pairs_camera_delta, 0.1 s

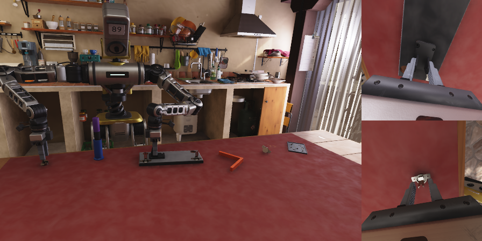R -627 160 1026, -2 96 29, -23 -29 93, 32. L -128 151 1100, -3 96 29, 16 29 -94, 30. Base. Camera 1274, 3 -96 -29

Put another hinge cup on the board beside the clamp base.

R: position x=+0 y=+7 z=+2 rotation rx=-0.1 ry=+0.0 rz=+0.0 | L: position x=+0 y=+1 z=+0 rotation rx=+0.1 ry=+0.1 rz=-0.1 grip=-10
